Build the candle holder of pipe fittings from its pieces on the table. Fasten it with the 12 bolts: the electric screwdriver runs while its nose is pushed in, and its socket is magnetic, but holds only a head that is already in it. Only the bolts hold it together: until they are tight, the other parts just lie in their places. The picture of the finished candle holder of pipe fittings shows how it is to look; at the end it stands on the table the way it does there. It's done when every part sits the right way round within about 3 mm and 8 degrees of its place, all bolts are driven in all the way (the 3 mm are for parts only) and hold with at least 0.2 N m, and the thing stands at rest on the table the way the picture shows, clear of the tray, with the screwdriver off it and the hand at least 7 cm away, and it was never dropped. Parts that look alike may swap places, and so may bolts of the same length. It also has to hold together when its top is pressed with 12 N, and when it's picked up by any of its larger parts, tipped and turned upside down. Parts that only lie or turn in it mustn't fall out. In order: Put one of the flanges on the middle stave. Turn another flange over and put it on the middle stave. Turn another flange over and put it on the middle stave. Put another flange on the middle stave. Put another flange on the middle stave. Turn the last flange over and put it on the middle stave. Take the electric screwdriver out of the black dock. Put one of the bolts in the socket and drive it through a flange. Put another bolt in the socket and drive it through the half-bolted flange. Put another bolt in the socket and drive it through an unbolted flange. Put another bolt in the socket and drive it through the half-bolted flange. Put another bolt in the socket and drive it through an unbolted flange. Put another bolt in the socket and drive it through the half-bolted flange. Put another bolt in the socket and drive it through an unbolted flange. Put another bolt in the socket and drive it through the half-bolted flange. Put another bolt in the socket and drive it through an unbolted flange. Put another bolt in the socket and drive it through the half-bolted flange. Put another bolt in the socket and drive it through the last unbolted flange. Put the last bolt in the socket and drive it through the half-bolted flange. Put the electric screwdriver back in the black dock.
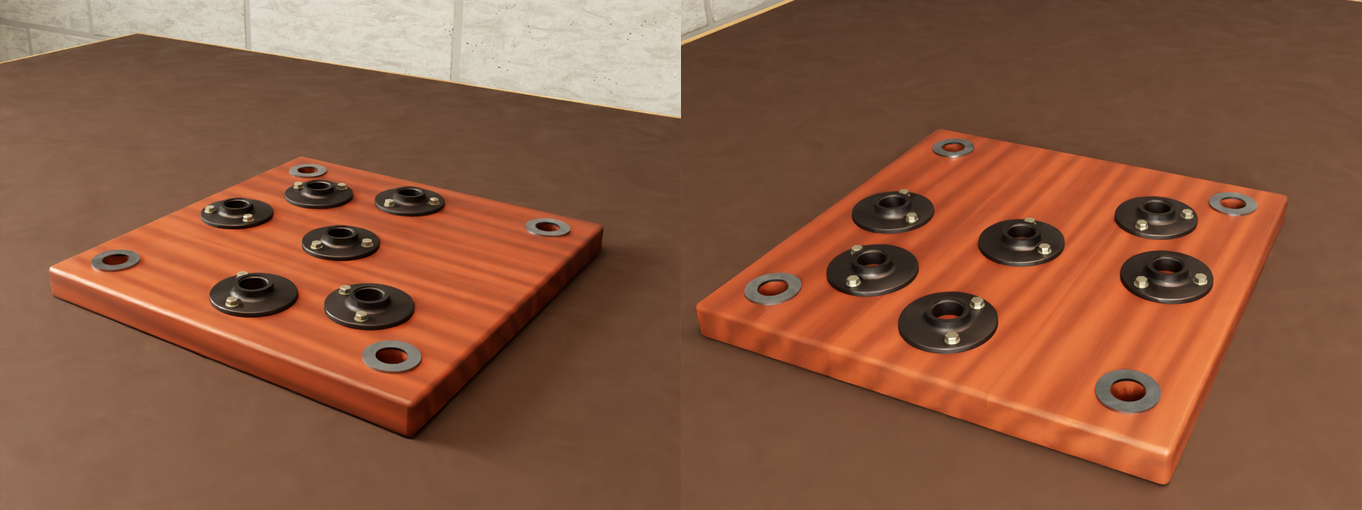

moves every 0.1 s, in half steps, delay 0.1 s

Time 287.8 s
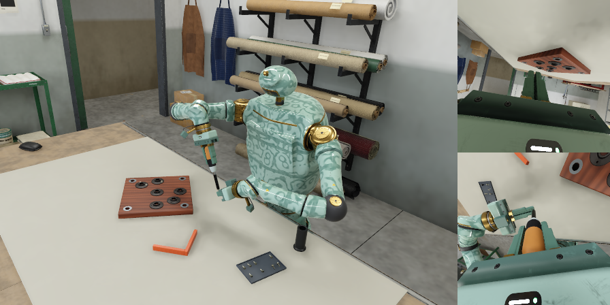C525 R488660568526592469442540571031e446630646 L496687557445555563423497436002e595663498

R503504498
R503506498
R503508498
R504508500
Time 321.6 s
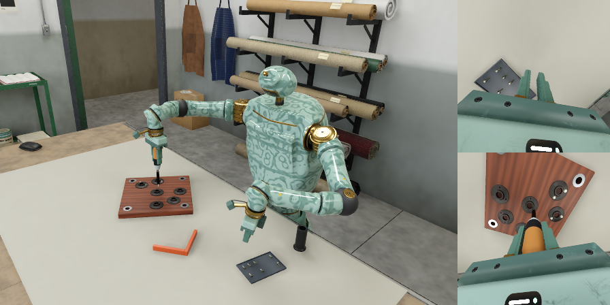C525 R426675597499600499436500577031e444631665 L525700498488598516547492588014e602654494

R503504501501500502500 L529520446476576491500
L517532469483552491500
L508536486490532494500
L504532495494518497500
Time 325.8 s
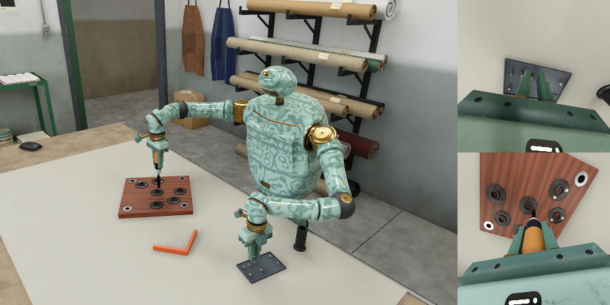C525 R426680598498600499436499577031e444634667 L530711487501600502588499547014e601659496

R496502498
R499500498
R503500501
hold
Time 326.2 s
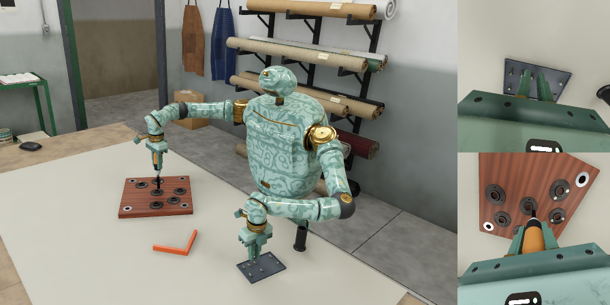C525 R426681598498600500436499577031e444635666 L530711487501600502588499547014e601659496

R502498503
hold
hold
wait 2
R501504502
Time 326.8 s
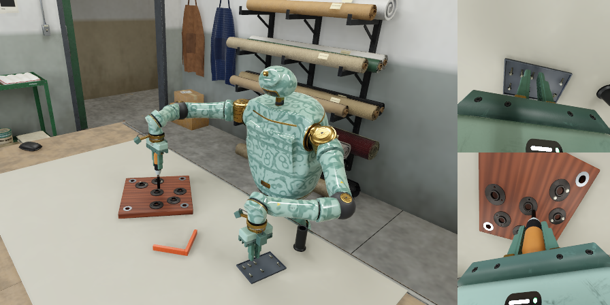C525 R426681598498600499436499577031e444635667 L530711487501600502588499547014e601659496

R501508502
R501512502
hold
R499508503502500499500
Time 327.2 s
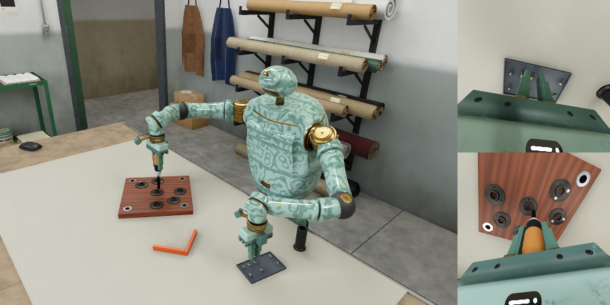C525 R426682598498600499436499577031e445635667 L530711487501600502588499547014e601659496

hold
hold
R501508502
hold
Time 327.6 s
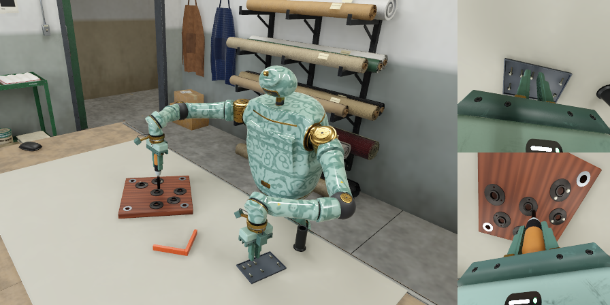C525 R426682598498600499436500577031e445635667 L530711487501600502588499547014e601659496

hold
hold
hold
R499508503e500480504
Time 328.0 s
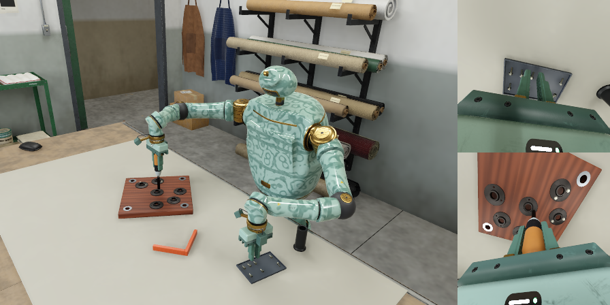C525 R426682598498600499436499577031e445635667 L530711487501600502588499547014e601659496

hold
R499508503
R501510502
hold
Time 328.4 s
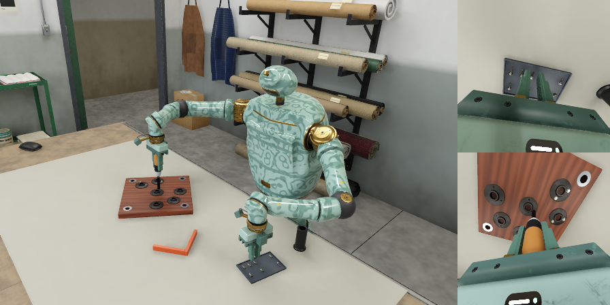C525 R426682598498600499436500577031e445633667 L530711487501600502588499547014e601659496

R501510502
hold
R499508503
hold
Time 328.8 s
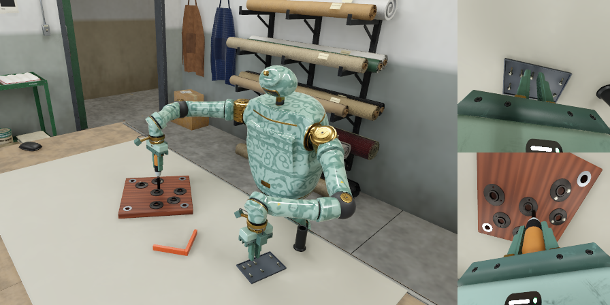C525 R426683598498600499436499577031e444633667 L530711487501600502588499547014e601659496

R500510504
hold
hold
R501510502
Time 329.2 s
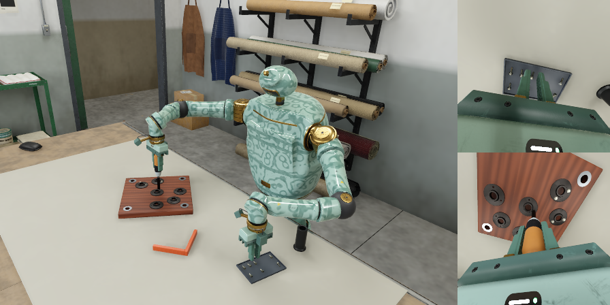C525 R426683598498600499436500577031e445633667 L530711487501600502588499547014e601659496

hold
hold
hold
R499510503
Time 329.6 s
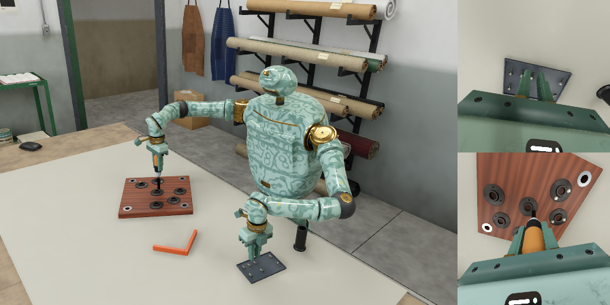C525 R426683598498600499436499577031e445633667 L530711487501600502588499547014e601659496

hold
hold
hold
hold
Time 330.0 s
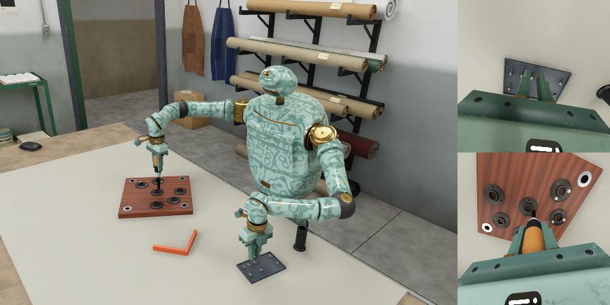C525 R426683598498600499436500577031e444633667 L530711487501600502588499547014e601659496

R502512503
hold
hold
R499512503
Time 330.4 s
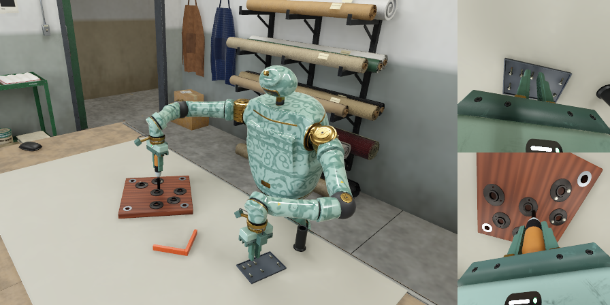C525 R426683598498600499436499577031e445633667 L530711487500600502588499547014e601659496

hold
hold
hold
hold
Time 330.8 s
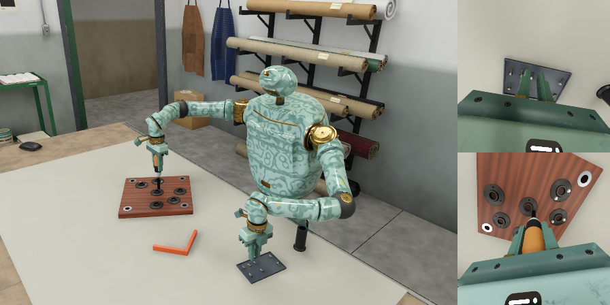C525 R426683598498600499436499577031e445633667 L530711487500600502588499547014e601659496

hold
L500502500
L500506500
L500508500
L500508500500502500500
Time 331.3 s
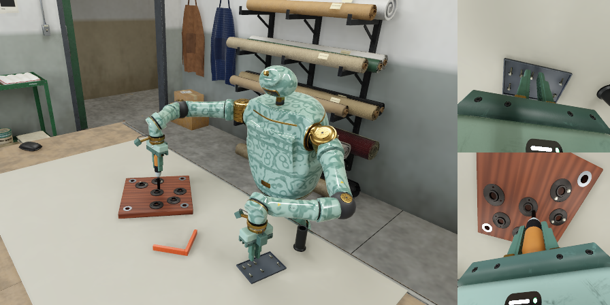C525 R426683598498600499436499577031e445633667 L530711487501600502588499547014e601659496

L498508501
L498506501
L501506502
L501508502
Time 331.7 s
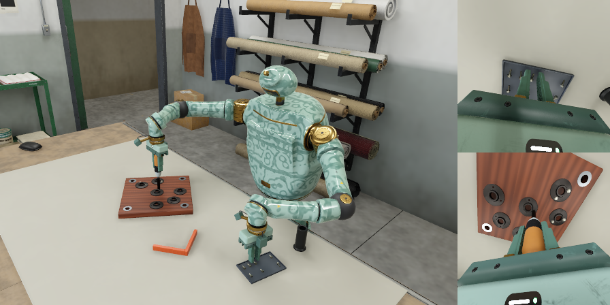C525 R426683598498600499436499577031e445633667 L530713487501600502589499546014e601660497

L500508500
L500508500
L498508501
L498508501
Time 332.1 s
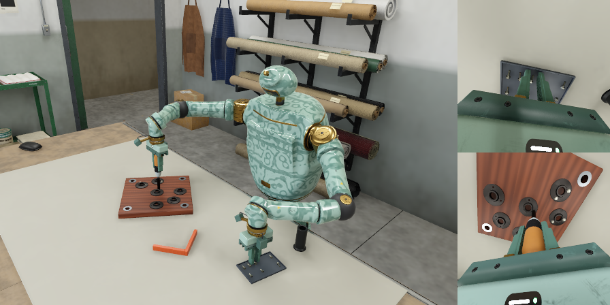C525 R426683598498600499436499577031e445633667 L531715487501600502589499546014e601661497

L500500500
R499510503
L498500501
hold
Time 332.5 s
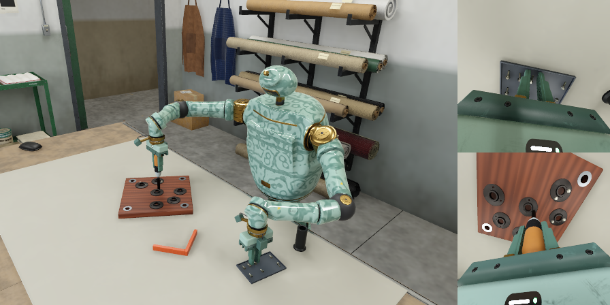C525 R426683598498600499436500577031e445633667 L531715487500600502589499546014e601661497

hold
hold
L500500500500500500486
L498500501
hold
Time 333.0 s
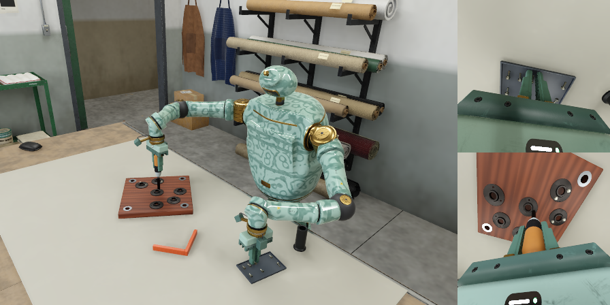C525 R426683598498600499436500577031e445633667 L531715487500600502589499546003e601661497

hold
R501512502 L500500500
hold
hold
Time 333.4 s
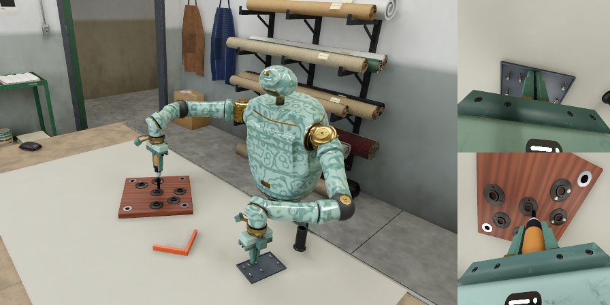C525 R426683598498600499436499577031e445633667 L530715487500600502589499546002e601661497

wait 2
L500492500
L498482501
L498474501
L500474500
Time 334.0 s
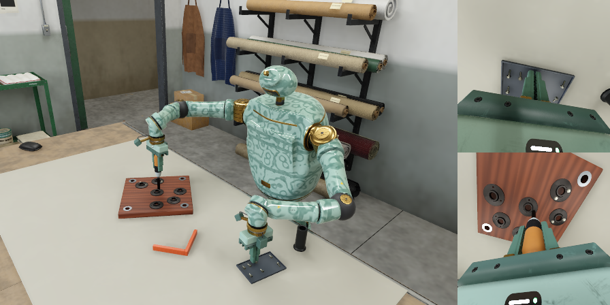C525 R426683598498600499436499577031e444633667 L530713487500600502589499546002e601660497

L498482501
L499492498
hold
hold
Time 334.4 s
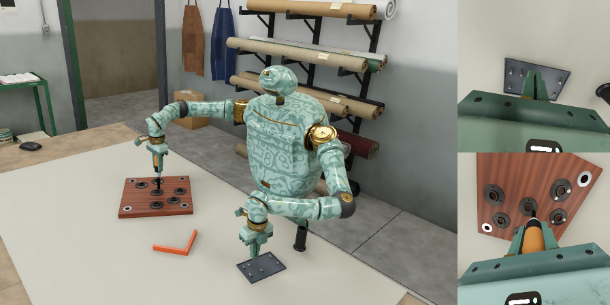C525 R426683598498600499436499577031e444633667 L530710487501600502589499546002e601658496

L498500501
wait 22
R500508504 L500494500
R500494504 L498476501
R500476504 L495460507503492501500
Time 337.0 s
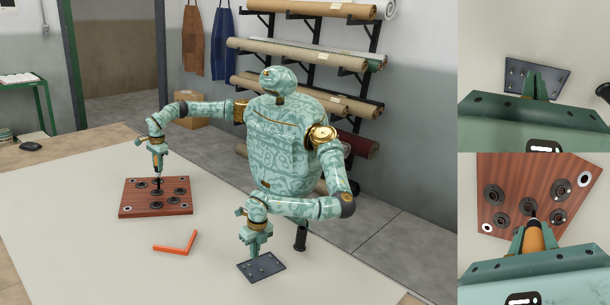C525 R426682598498600499436500577031e444633667 L530707487500600502589499546002e601657495

R502460503 L487460526507466505500
R507444500 L480466546515440510500
R524442490496500498500 L475478561525420511500
R543446478494500494500 L468488567533406509500
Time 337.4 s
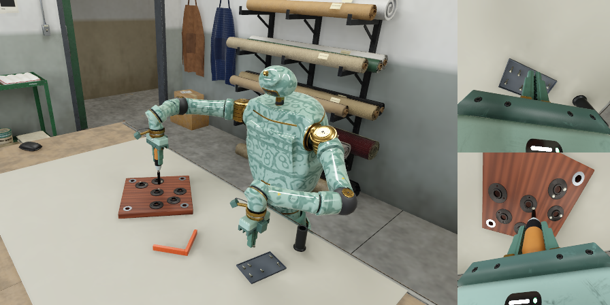C525 R428672597499600498436501577031e445627667 L526700496492599511562497578002e601653494

R563452466491500492500 L465490571535404505500
R582458457487500489500 L464488574539404500500
R587464459486500487500 L464488577545404497500
R587470459486500487500 L464486577547406493500
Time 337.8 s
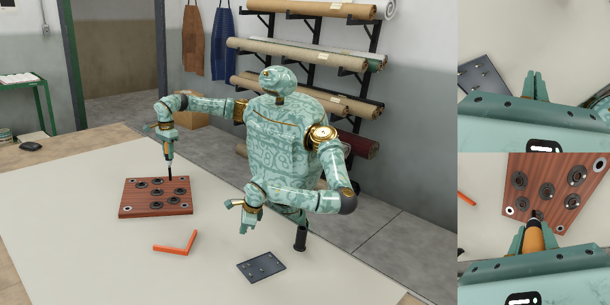C525 R444663589506599490436512576031e445623664 L518698513477593527494471595002e601653494

R587472459486500487500 L465486576550410490500
R589472458486500487500 L468486572552412486500
R591472458486500487500 L469486574557414483500
R592472460486500487500 L469486574561418478500
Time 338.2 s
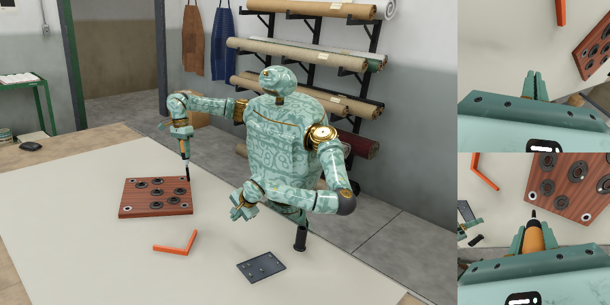C525 R464658580515597480438525575031e445621659 L510695529463583541435445552002e601655495

R590470459486500487500 L469486574564422474500
R584472461486500487500e501504462 L469484574566424471500e493524508
R566486466490500490500 L467484575567428468500
R545500474493500492500 L465484571567436468500
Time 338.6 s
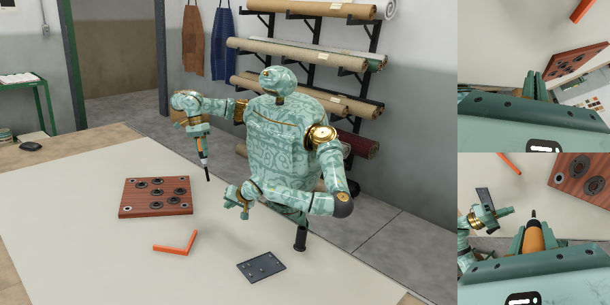C525 R480653572522593472440535572031e445620653 L503691543453571553413452488002e599658496

R525510483494500494500 L470484559559448470500
R513516490 L477486548549460476500
R507514496497500499500 L483490535536472482500
R503508498 L490494522523482489500
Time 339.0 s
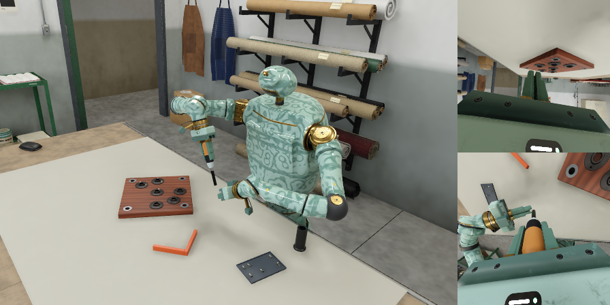C525 R485656568525592469442540571031e445623649 L497688555446558561419485443002e596662497

R500504500 L494496513515490494500
L498498508509494495500
hold
hold
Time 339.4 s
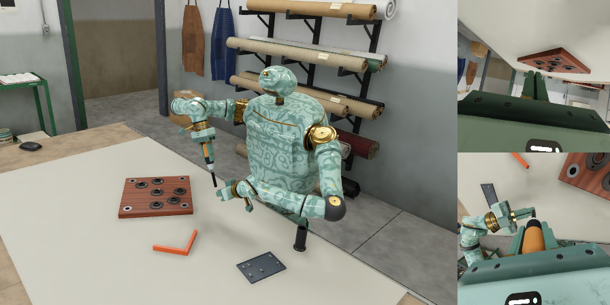C525 R486657568525592469442540571031e445624649 L495688558445555563423496436002e595663498

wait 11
R506502503
R509504504
R509506504
R506506503
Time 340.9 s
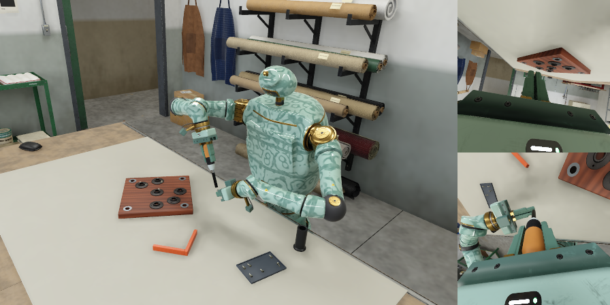C525 R486658568525592469442540571031e445624649 L495688558445555563423496436002e595663498

R504506502 L500498500
R503504501
R502504499
R503504498
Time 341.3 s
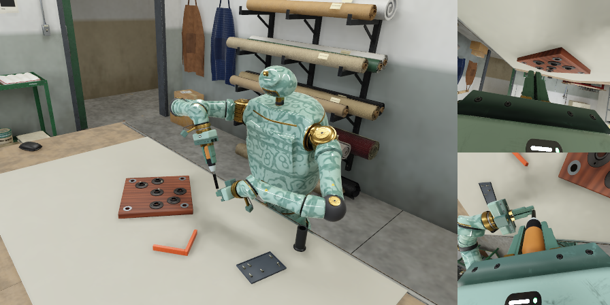C525 R487660569525592469442540571031e445625649 L495688557445555563423496436002e594663498

R503504498
R502504499
R502504499 L501496502
R502506499
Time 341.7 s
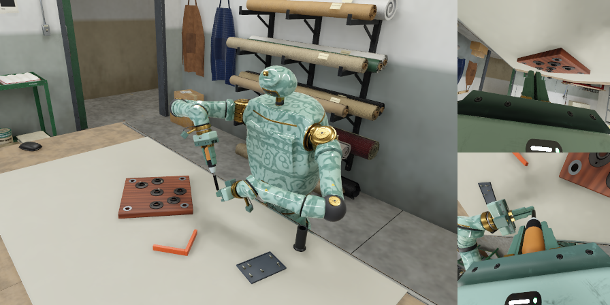C525 R488661568525592469442540571031e445626648 L495688557445555562423496436002e594663498

R502506499
R502508499
R503508498
R504508500
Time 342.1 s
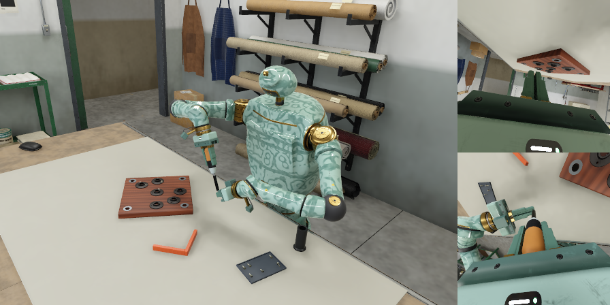C525 R488662568525592469442540571031e445627648 L495688557445556562423496436002e594663498

R503504498
R503502498
R501494502
R500490504
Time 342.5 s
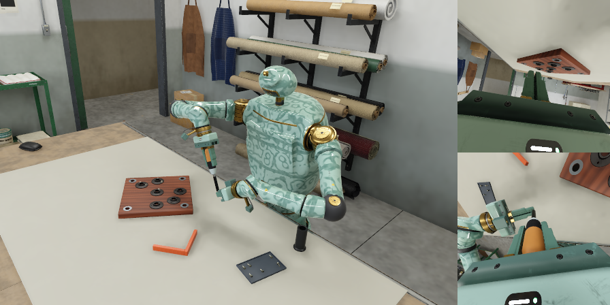C525 R488662568525592469441540571031e445627648 L495688557445556562423496436002e594663498

hold
hold
hold
hold
hold
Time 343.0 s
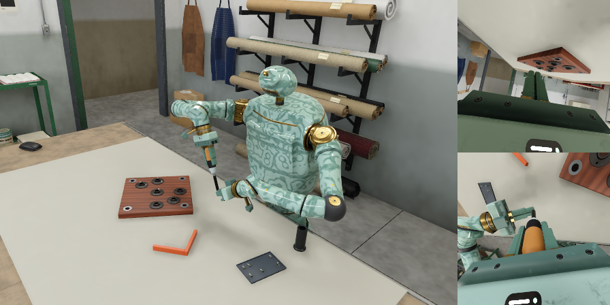C525 R488661568525592469442540571031e445626648 L495687558445555563423496436001e594663498

hold
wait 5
L501500502500500500514
hold
hold
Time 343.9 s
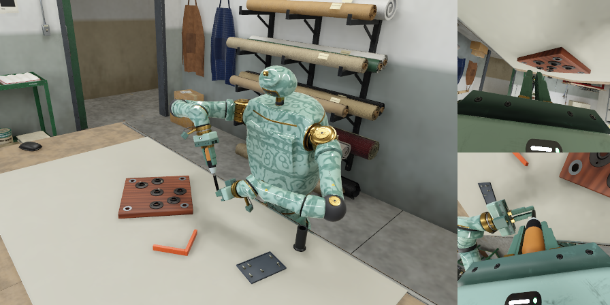C525 R488661568525592469442540571031e445626648 L495688558445555563423496436015e594663498

hold
hold
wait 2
R497486506
R493470511
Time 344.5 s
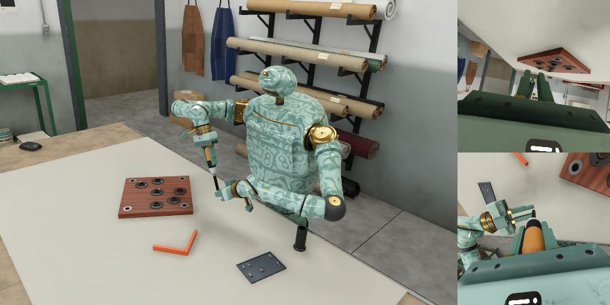C525 R488661568525592469442540571031e445625649 L495688558445555563423496436015e594663498

R474470520501500502500 L505502493491506505500
R447482524506500506500 L510506478479516512500
R425496525509500508500 L516508460464528521500
R413510525512500509500 L520512442445542529500
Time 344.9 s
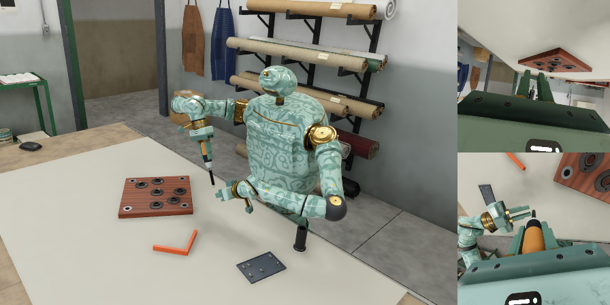C525 R479656572522593471441536572031e445622654 L497689554446558561419484444015e596662497

R408520528513500511500 L526514434436556533500
R406526529511500512500 L531514431432564535500
R405526528513500514500 L530514429434568534500
R407526526514500513500 L527514424435572528500
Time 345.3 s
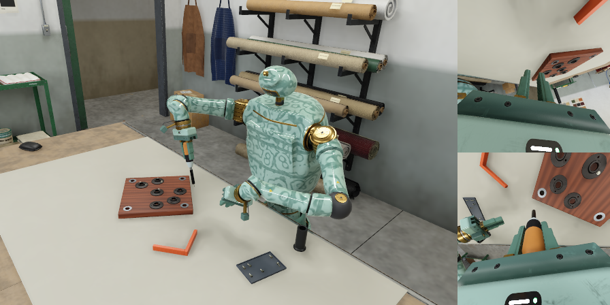C525 R461660578516596479438527574031e445623658 L502692542453571553414450491015e599659496

R407524526514500513500 L524514421438578525500
R408522528513500514500 L525514423441580523503
R409520530511500512500 L527512424444582519500
R407520531511500512500 L530512425445586516496
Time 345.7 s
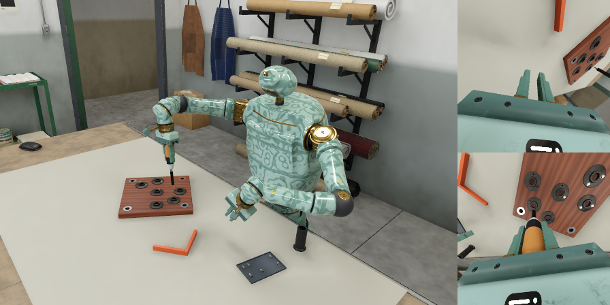C525 R440666583507599489436513576031e444624659 L509695525464584541442446561018e599656495

R415520529511500512500 L530512425449588511500
R431520524510500510500 L532512424454590508500
R454520517507500508500 L534512423458592504500
R480520509505500504500 L534512423461594500500
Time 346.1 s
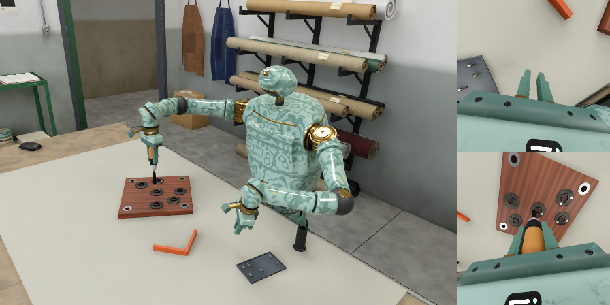C525 R420671590500600498436501577031e444626657 L517699505479595525512478597014e598654494

R495518503 L530512425463596496500
R502512499501500502500 L528510426465594492500
R503504501 L525518439474578492500
R503500501 L519530461483556491500
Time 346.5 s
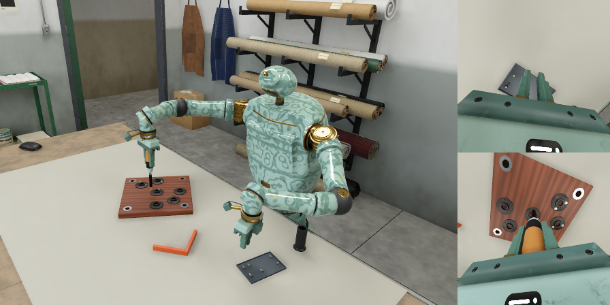C525 R419675590498600499436499577031e444628657 L522701489493599510568497573014e597654494

L511536482489534493500
L504532495494520497500
L502524499495510499500
L500514500497506499500e497516506
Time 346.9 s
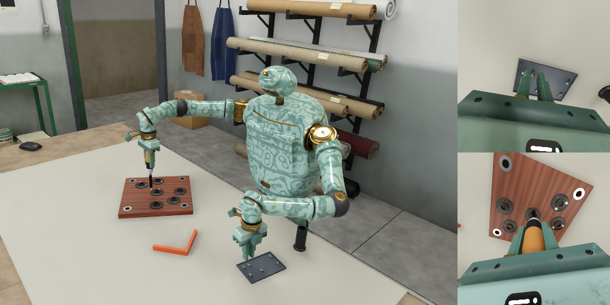C525 R419675590498600499436499577031e444628657 L525708484500600503587498549014e596657496

L501508502
hold
hold
hold
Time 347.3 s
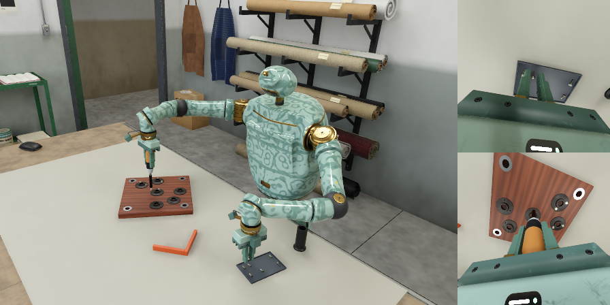C525 R419675590498600499436499577031e444628657 L525710484501600502589498546014e595659497

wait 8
R503500501
R504502502
R504504502
R504504500
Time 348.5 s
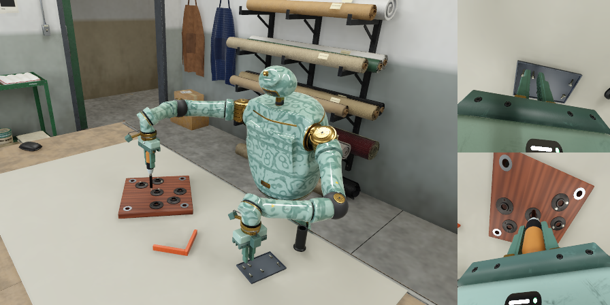C525 R419676590498600499436499577031e444628657 L525710484501600502589498547014e595659497

R504504500
R503504501
R501504502
R501506502
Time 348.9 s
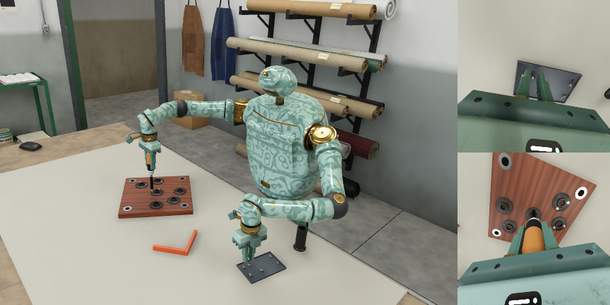C525 R420678590498600499436499577031e444629657 L525710484501600502589498547014e595659497

R501506502
R501506502
R503508501
R501498502
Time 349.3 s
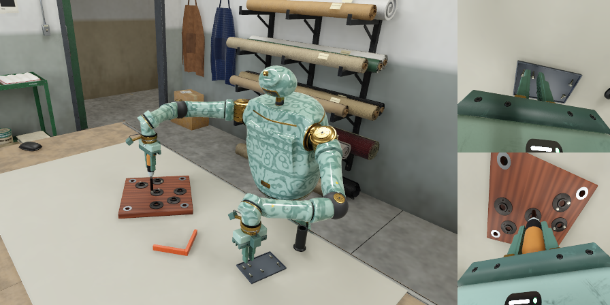C525 R419679590498600499436499577031e444630657 L525710484501600502589499546014e595659497

hold
R500496500
hold
hold
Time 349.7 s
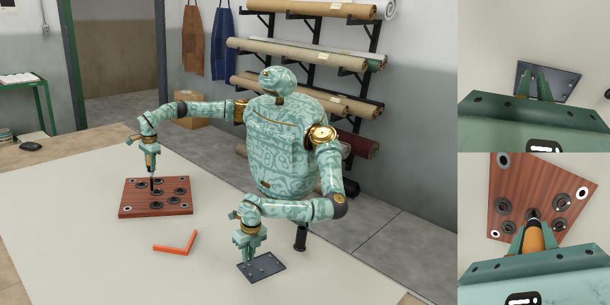C525 R419679591498600500436499577031e444630657 L525710484501600502589498546014e595659497

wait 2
R501498502
R498498504
R498500501
R502500499
